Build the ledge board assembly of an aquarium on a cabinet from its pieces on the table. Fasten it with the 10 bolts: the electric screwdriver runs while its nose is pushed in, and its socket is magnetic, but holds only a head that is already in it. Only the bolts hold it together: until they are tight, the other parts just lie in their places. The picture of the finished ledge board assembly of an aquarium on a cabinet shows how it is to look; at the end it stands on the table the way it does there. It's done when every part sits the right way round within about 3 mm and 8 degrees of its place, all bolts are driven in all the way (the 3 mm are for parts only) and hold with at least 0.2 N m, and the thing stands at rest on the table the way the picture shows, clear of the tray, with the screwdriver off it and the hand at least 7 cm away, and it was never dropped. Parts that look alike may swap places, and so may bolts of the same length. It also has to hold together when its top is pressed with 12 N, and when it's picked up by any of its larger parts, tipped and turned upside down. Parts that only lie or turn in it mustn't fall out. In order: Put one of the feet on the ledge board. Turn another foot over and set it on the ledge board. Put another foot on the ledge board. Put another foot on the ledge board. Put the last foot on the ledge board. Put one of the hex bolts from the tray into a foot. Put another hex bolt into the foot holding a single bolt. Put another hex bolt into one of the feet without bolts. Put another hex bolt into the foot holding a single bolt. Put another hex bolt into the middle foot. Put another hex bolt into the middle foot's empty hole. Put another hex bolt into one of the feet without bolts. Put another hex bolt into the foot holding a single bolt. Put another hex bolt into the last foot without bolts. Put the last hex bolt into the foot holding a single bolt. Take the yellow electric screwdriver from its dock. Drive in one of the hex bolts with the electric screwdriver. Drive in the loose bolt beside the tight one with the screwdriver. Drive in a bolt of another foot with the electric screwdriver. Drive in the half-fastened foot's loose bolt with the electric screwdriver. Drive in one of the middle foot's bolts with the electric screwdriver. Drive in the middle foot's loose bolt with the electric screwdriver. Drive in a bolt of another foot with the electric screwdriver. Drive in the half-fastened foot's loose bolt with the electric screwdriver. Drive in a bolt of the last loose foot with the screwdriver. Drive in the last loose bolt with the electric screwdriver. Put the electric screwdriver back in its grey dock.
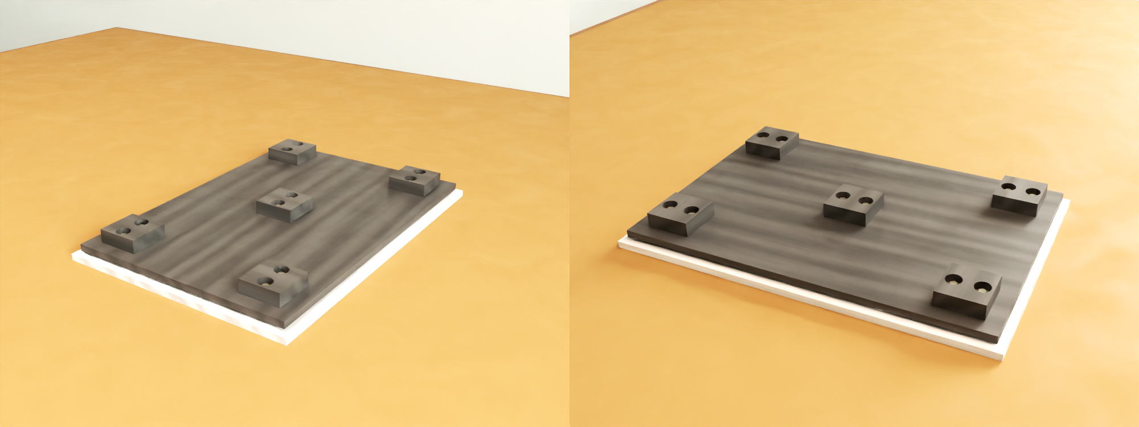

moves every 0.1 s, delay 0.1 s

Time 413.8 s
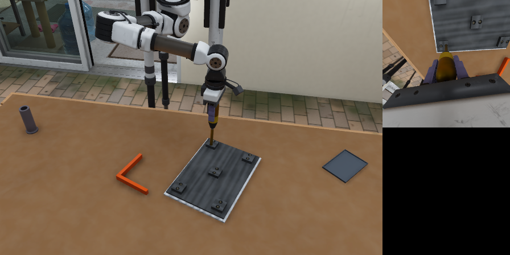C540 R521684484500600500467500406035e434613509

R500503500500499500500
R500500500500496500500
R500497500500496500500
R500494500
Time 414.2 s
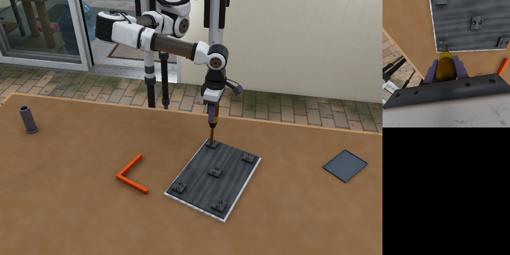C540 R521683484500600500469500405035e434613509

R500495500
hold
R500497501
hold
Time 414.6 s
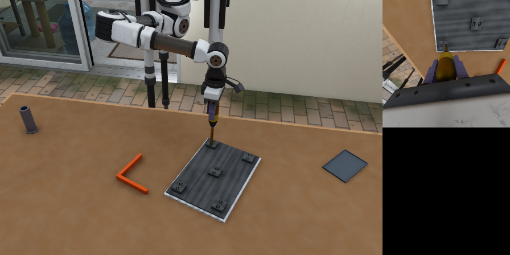C540 R521682484500600500470500404035e434612509

hold
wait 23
R500497500
R501495500
R501494502
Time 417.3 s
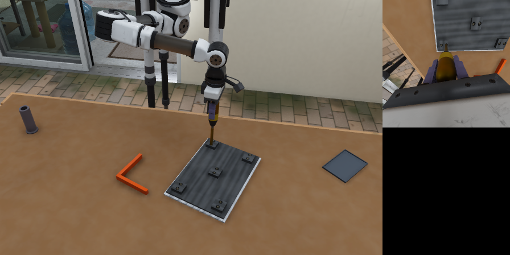C540 R521681484500600500470500404035e434612509

R502494504
R505495509
R507498512
R506500510
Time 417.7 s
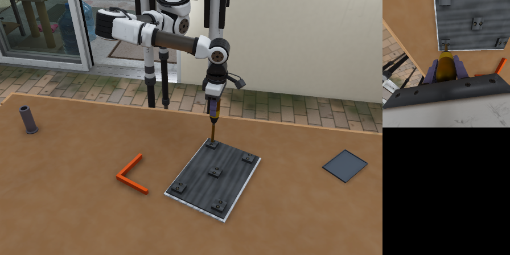C540 R522679487500600500470500404035e435611510

R503501506
R501501502
R500501500
R500501500
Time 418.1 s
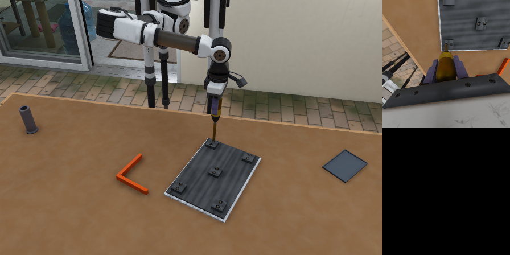C540 R523680489500600500470500404035e436610509

R500501500
hold
R500501500
R500502500
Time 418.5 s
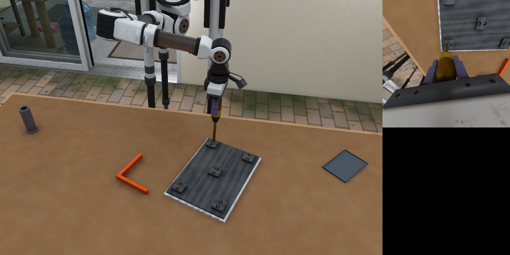C540 R523681489500600500470500404035e436611509

R500502500
R500504500
R500506499
R500506499
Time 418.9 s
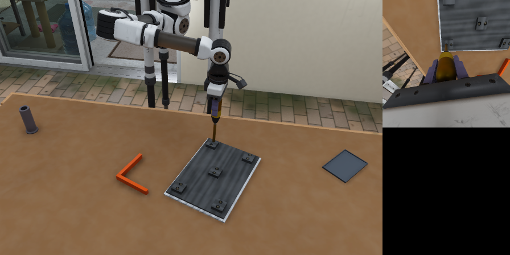C540 R523682489500600500471500404035e436611509

R500507500
R500507500500500499500
R500506500
hold
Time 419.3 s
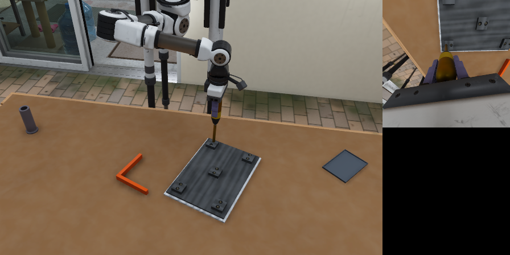C540 R523683489500600500471500404035e436612508

hold
hold
hold
hold
